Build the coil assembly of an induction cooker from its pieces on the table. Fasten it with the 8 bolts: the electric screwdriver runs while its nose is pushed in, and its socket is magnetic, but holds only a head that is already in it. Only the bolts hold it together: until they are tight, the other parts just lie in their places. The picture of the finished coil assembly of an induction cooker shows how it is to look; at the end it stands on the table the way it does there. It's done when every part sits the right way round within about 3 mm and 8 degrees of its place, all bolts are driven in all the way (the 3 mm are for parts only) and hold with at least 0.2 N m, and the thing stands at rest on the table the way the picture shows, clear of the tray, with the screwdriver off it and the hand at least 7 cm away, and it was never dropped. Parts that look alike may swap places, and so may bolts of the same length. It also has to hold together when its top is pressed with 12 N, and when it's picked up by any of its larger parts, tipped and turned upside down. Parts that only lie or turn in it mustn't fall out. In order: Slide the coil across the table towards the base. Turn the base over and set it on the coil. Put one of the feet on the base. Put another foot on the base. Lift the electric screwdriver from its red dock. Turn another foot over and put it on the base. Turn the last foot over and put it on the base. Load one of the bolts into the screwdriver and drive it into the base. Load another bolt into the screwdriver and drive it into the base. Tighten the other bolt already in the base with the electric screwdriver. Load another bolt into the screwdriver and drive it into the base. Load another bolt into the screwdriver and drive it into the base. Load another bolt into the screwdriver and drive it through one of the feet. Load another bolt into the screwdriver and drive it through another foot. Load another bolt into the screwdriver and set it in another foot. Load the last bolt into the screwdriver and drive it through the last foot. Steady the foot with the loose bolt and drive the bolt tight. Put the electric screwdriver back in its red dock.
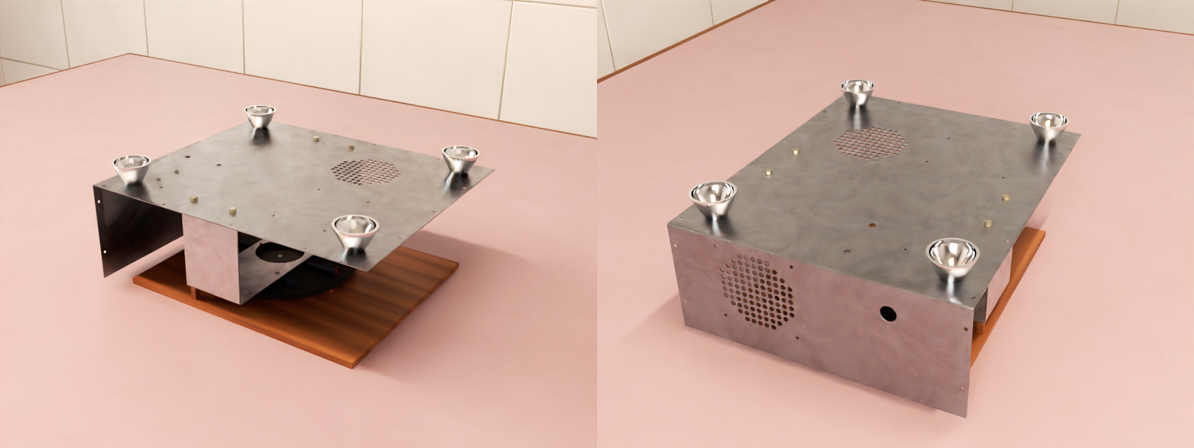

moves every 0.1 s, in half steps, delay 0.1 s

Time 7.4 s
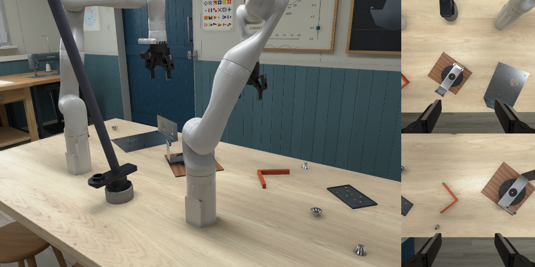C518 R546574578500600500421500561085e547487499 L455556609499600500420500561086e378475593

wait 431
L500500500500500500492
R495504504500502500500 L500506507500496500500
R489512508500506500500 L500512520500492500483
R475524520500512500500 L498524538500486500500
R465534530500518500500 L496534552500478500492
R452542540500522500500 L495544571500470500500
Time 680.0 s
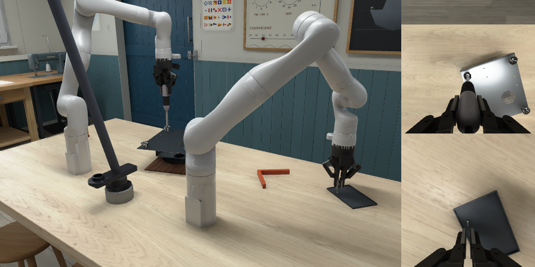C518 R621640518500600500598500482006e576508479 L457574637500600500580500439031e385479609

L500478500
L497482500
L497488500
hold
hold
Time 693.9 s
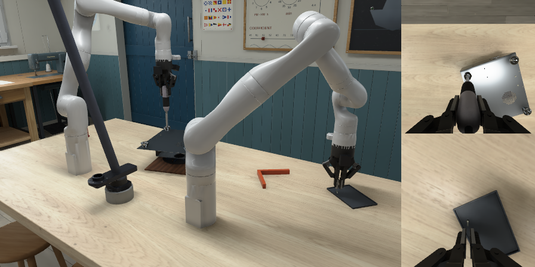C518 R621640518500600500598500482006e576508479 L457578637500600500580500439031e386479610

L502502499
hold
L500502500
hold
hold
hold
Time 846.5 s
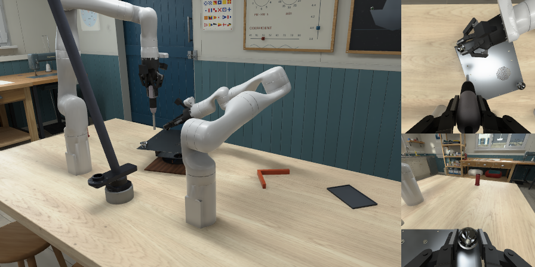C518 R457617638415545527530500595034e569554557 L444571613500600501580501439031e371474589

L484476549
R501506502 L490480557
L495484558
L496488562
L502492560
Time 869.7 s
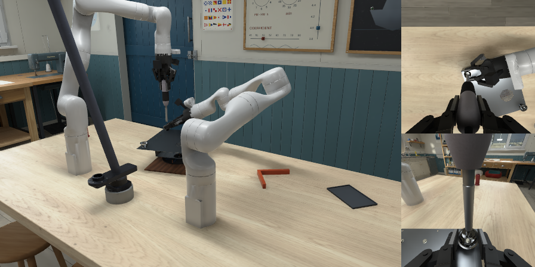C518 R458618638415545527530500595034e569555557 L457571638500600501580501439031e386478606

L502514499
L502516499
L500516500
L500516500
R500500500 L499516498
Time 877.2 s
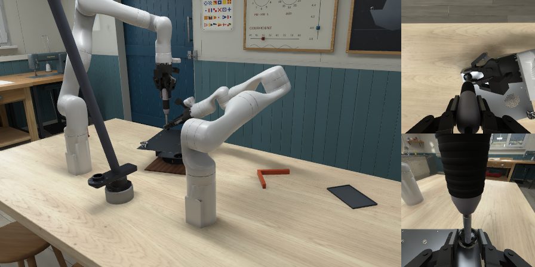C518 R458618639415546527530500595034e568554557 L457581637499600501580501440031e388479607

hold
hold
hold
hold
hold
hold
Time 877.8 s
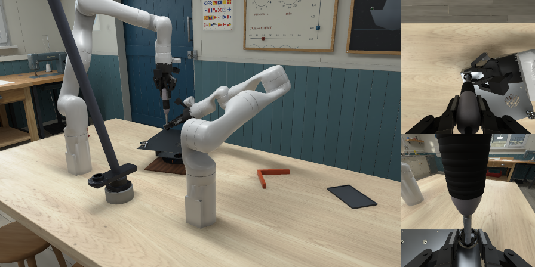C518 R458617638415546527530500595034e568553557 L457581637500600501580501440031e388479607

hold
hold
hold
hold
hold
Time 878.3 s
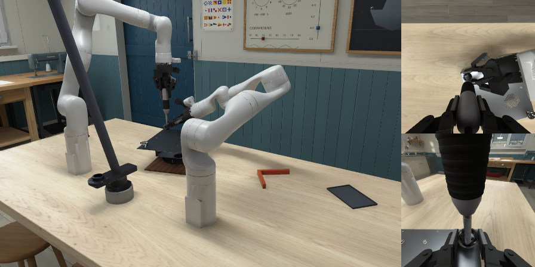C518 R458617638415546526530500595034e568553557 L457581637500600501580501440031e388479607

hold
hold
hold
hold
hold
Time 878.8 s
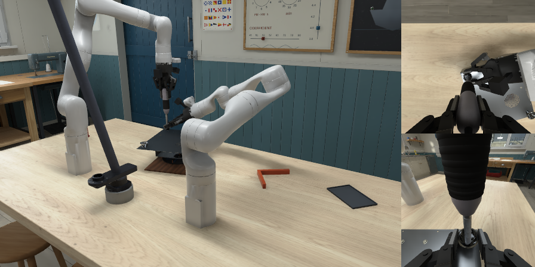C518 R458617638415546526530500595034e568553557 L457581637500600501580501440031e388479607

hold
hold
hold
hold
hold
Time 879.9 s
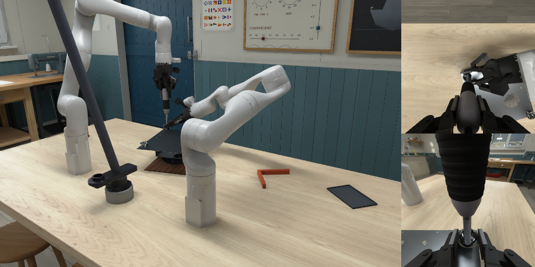C518 R458617639415546527530500595034e568553557 L457581637500600501580501440031e388478607

hold
hold
hold
hold
hold
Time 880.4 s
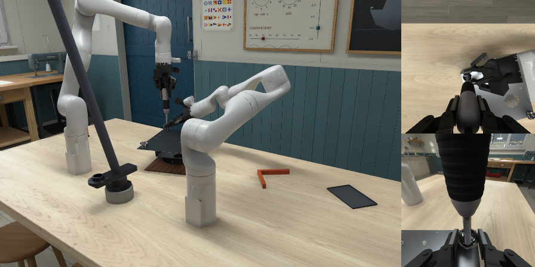C518 R458617639415546527530500595034e568553557 L457581637500600501580501440031e388478607

hold
hold
hold
hold
hold
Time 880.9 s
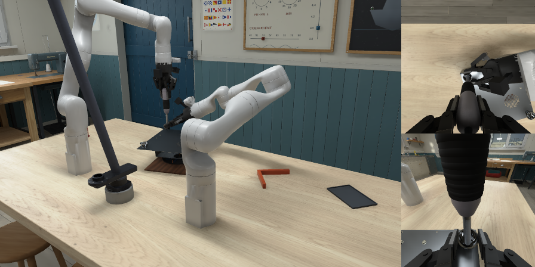C518 R458617639415546527530500595034e568553557 L457581637500600501580501440031e387478607

hold
hold
hold
hold
hold
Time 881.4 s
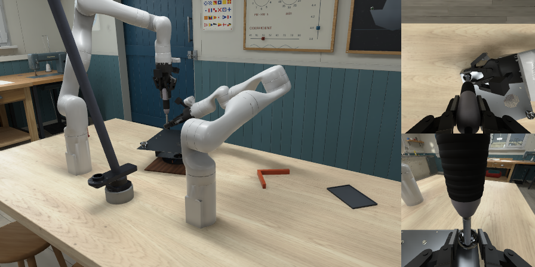C518 R458617639415546527530500595034e568553556 L457581637500600501580500440031e387478607

R499494498
hold
hold
hold
hold
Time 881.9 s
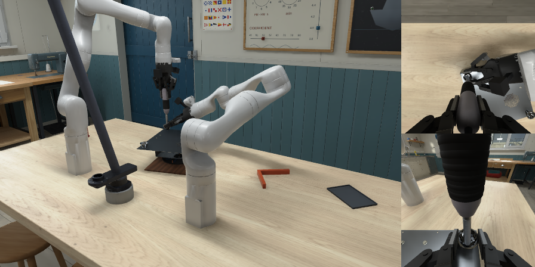C518 R458617638415546527530500595034e568553557 L457581637500600501580501440031e388479607

hold
hold
hold
R500496500
hold
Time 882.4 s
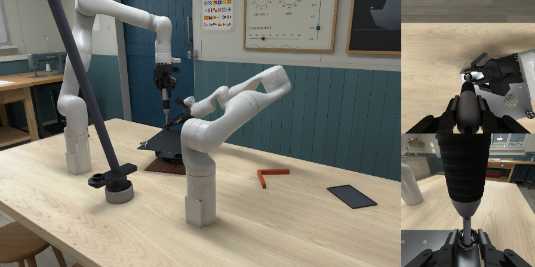C518 R458617638415546527530500595034e568553556 L457581637500600501580500440031e388479607

hold
hold
R500494500
R502496499
R500496500
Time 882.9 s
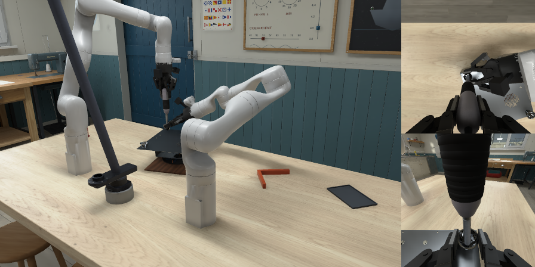C518 R458617638415546527530500595034e568553556 L457581637500600501580501440031e388479607

R500494500
hold
hold
R498496501
R500494500
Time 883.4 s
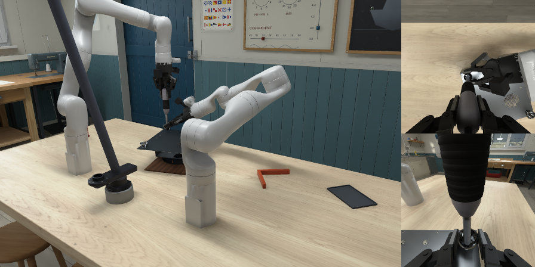C518 R457617638415546527530500595034e568553557 L457581637499600501580501440031e388479607

hold
hold
hold
R500496500
R502494499
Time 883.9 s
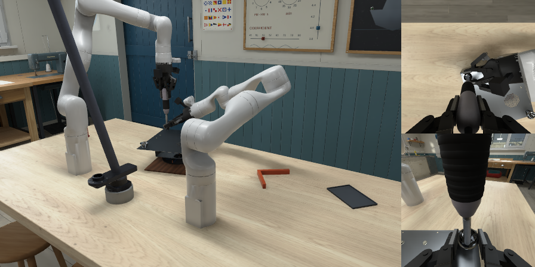C518 R458617638415546527530500595034e568553557 L457581637499600501580501440031e388479607

hold
R498496501
R498494501
hold
hold
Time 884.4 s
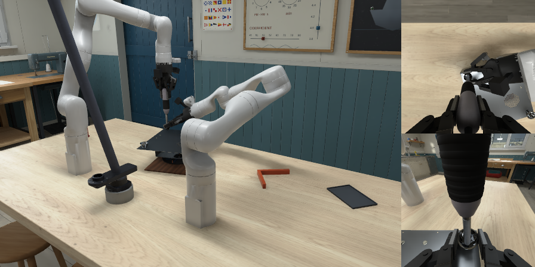C518 R458617638415546527530500595034e568553557 L457581637500600501580501440031e388479607

R500494500
hold
hold
hold
R498496501
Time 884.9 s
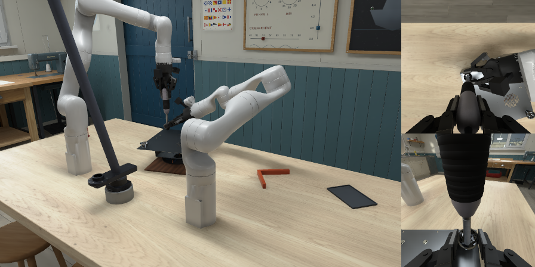C518 R458617638415546527530500595034e568553556 L457581637500600501580501440031e388479607

hold
R502494499
hold
hold
R500496500
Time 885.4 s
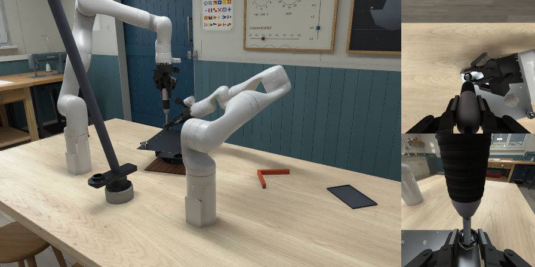C518 R458617638415546527530500595034e569553556 L457581637500600501580500440031e388479607

R498494501
hold
hold
R500496500
R500494500
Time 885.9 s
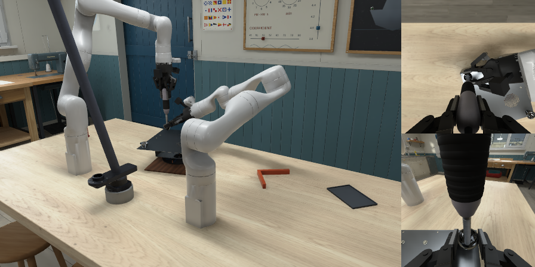C518 R458617638415546527530500595034e568553557 L457581637500600501580501440031e388479607

hold
hold
hold
R500496500
R502494499
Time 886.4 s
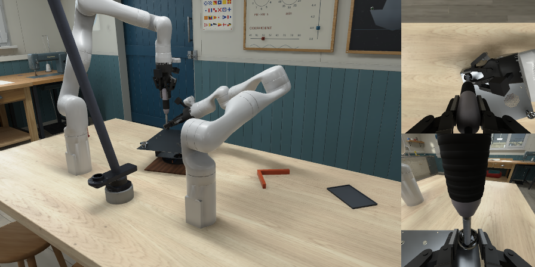C518 R458617638415546527530500595034e568553557 L457581637500600501580501440031e388479607

hold
R500494500
hold
hold
hold
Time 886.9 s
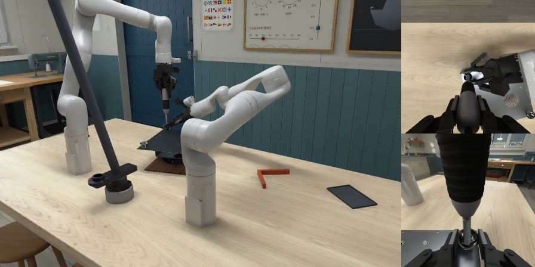C518 R458617638415546527530500595034e568553556 L457581637500600501580501440031e388479607

hold
hold
hold
hold
hold
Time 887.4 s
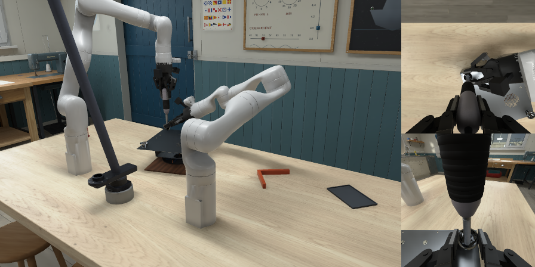C518 R458617638415546527530500595034e569553556 L457581637500600501580501440031e388479607

hold
hold
hold
hold
hold
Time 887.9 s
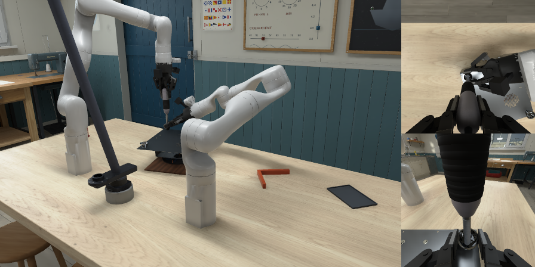C518 R458617638415546527530500595034e568553557 L457581637500600501580501440031e388479607

hold
hold
hold
R498496501
R500496500
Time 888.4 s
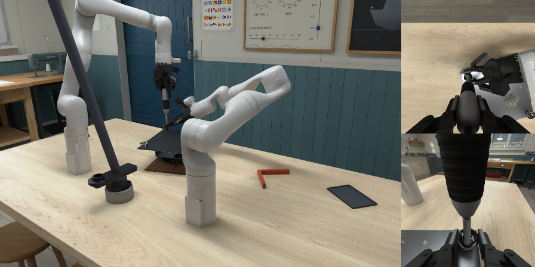C518 R458617639415546527530500595034e568553557 L457581637500600501580501440031e388479607

R502494499
hold
hold
hold
hold
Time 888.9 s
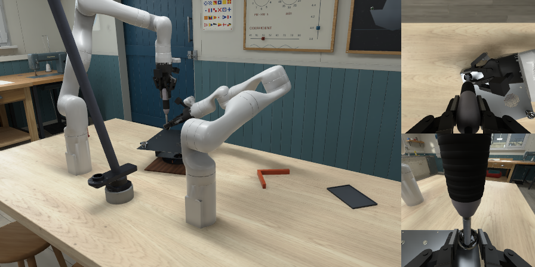C518 R458617638415546527530500595034e568553557 L457581637500600501580501440031e388479607

hold
hold
hold
hold
hold
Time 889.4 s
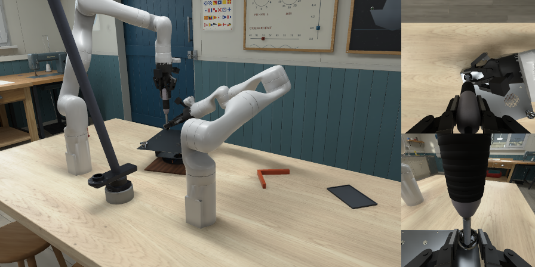C518 R458616638415546527530500595034e568553557 L457581637500600501580501440031e388479607

hold
hold
hold
hold
hold
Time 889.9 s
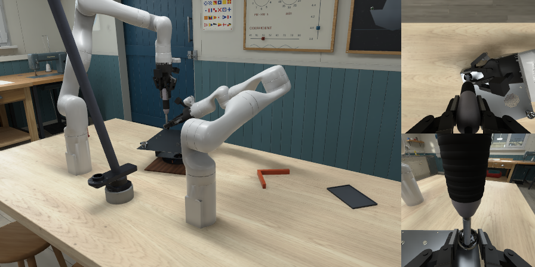C518 R458616638415546527530500595034e569553556 L457581637500600501580501440031e388479607

hold
hold
hold
hold
hold
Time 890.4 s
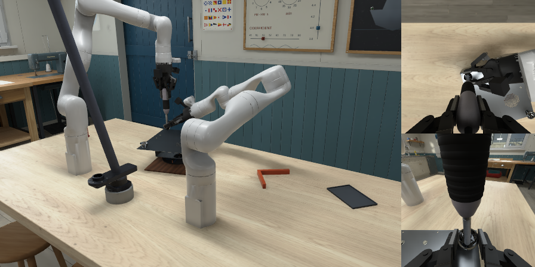C518 R458616638415546527530500595034e568553556 L457581637500600501580501440031e388479607

hold
hold
R500496500
hold
hold
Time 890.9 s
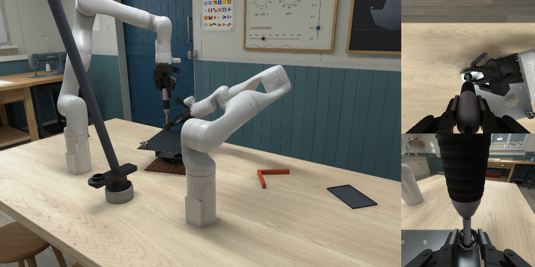C518 R458616638415546527530500595034e568553557 L457581637500600501580501440031e388479607

hold
hold
hold
R500494500
hold
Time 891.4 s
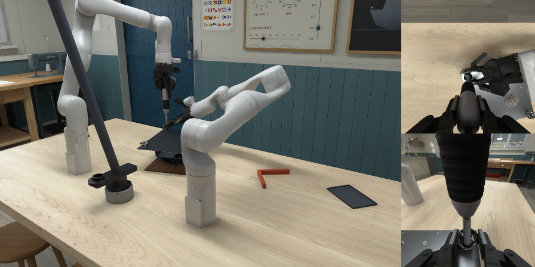C518 R458617638415546527530500595034e568553556 L457581637500600501580501440031e388479607

hold
hold
hold
hold
hold
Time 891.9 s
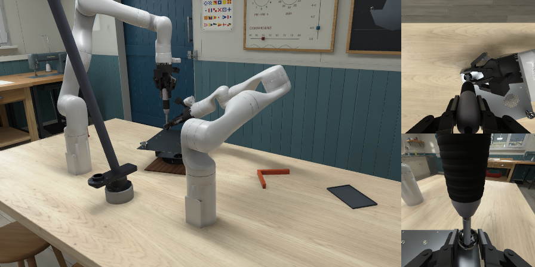C518 R458617638415546527530500595034e568553557 L457581637500600501580501440031e388479607

hold
hold
hold
hold
hold
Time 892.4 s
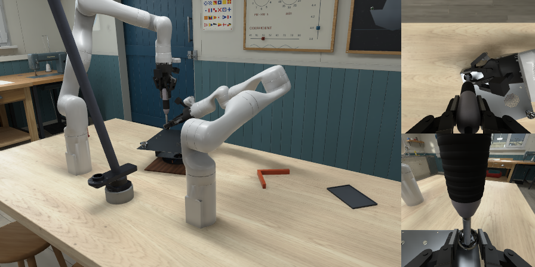C518 R458616638415546527530500595034e568553556 L457581637500600501580501440031e388479607

hold
hold
hold
hold
hold
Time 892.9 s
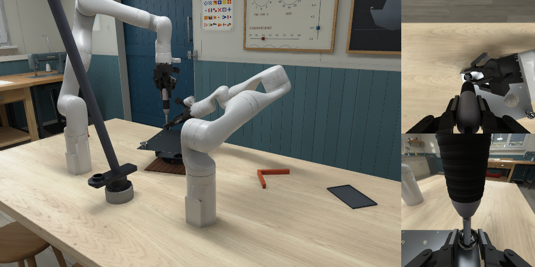C518 R457616639415546527530500595034e568553557 L457581637499600501580501440031e388479607

hold
hold
hold
hold
hold
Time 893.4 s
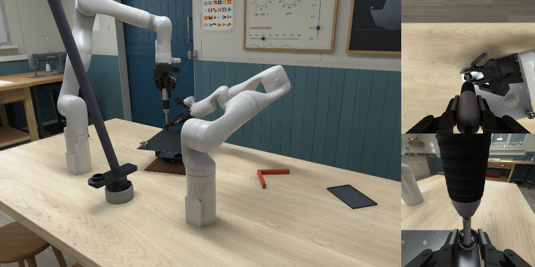C518 R458616638415546527530500595034e568553556 L457581637500600501580501440031e388479607

hold
hold
hold
hold
hold
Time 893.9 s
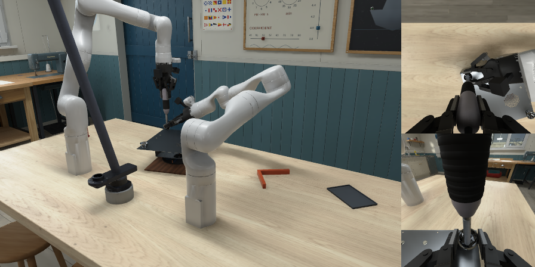C518 R458616638415546527530500595034e568553557 L457581637500600501580501440031e388479607

hold
hold
hold
hold
hold
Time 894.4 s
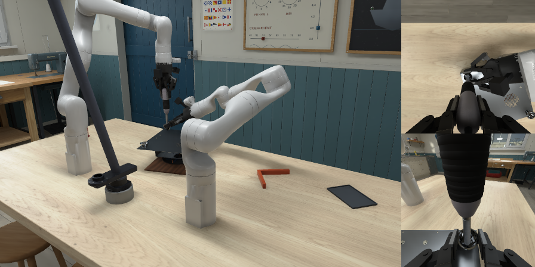C518 R458616638415546527530500595034e568553556 L457581637500600501580501440031e388479607

hold
R500496500
hold
R500494500
hold
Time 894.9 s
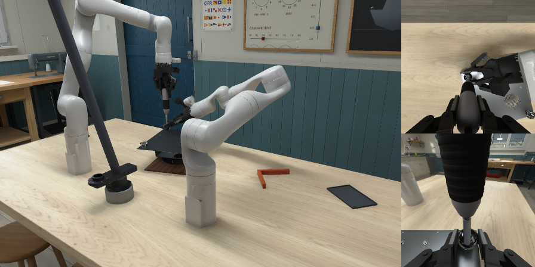C518 R458616639415546527530500595034e568553557 L457581637500600501580501440031e388479607

hold
hold
hold
hold
hold
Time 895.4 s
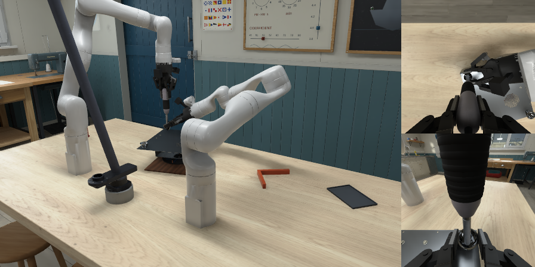C518 R458616638415546527530500595034e568553556 L457581637500600501580501440031e388479607

L498506501
hold
L500506500
L500506500
R498494501
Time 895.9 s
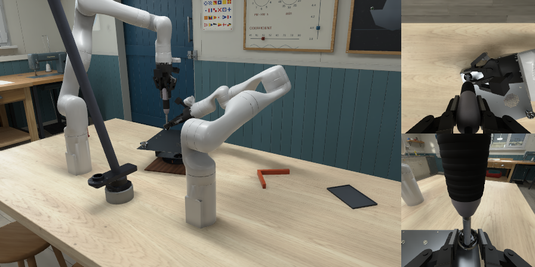C518 R458616639415546527530500595034e568553557 L457580637500600501580501440031e388479607

L500506500
hold
R500492500
L500504500
hold
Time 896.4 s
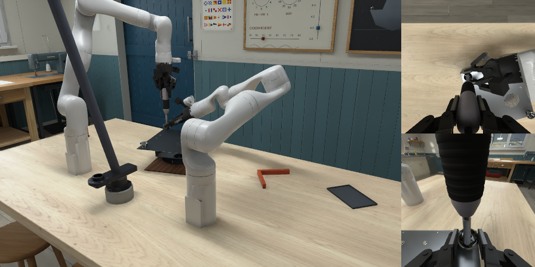C518 R458616639415546527530500595034e568553557 L457580637499600501580501440031e388479607

hold
hold
R502492499
hold
R500492500
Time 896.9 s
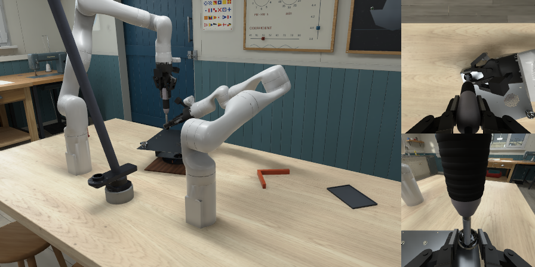C518 R458616638415546527530500595034e568553556 L457580637500600501580501440031e388479607

hold
hold
R500490500 L500504500
hold
hold
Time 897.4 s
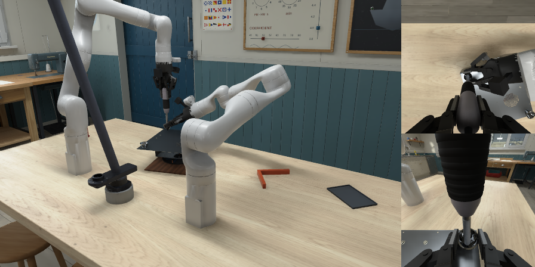C518 R458616638415546527530500595034e568553556 L457580637500600501580501440031e388478607

hold
hold
L500504500
R497490500
hold
